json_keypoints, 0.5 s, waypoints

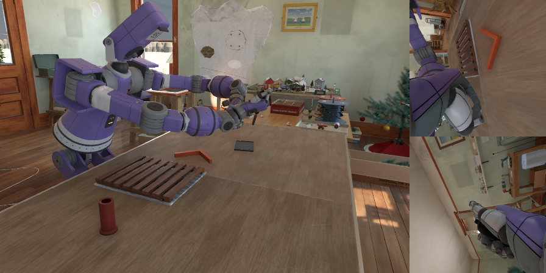R 693 195 1100, 10 67 73, 99 3 -16, 0, tips 67 95 79, 21 34 77, 6 29 63, -11 27 58. L 585 218 901, 67 -36 -65, 61 77 20, 0, tips 18 -40 106, 19 -52 108, 7 -45 62, -10 -43 56. Base. Camera 970 -969 1237, -40 87 -29, 90 43 2
{"right": {"points": [680.9, 114.4, 1011.9, 682.9, 194.6, 1101.7, 702.7, 195.2, 1098.5], "thumb": [66.7, 94.8, 79.4], "index": [20.9, 34.5, 76.7], "middle": [5.5, 29.0, 63.1], "ring": [-11.4, 27.1, 58.3]}, "left": {"points": [504.4, 261.5, 979.1, 590.8, 225.4, 903.4, 578.5, 210.1, 899.4], "thumb": [17.6, -40.3, 106.4], "index": [19.0, -52.3, 108.1], "middle": [6.6, -45.1, 62.4], "ring": [-9.9, -42.9, 55.6]}, "base": [0.0, 0.0, 0.000]}

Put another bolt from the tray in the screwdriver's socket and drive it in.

{"right": {"points": [680.8, 114.5, 1012.7, 683.0, 194.8, 1102.3, 702.7, 195.4, 1099.1], "thumb": [63.7, 96.0, 79.3], "index": [21.1, 34.3, 73.2], "middle": [5.5, 31.0, 60.9], "ring": [-11.0, 28.6, 57.1]}, "left": {"points": [552.2, 280.7, 972.4, 638.6, 244.6, 896.7, 626.4, 229.2, 892.7], "thumb": [19.7, -56.3, 95.4], "index": [22.4, -38.3, 98.1], "ring": [-9.9, -42.4, 56.1]}, "base": [-0.2, 0.0, 0.000]}
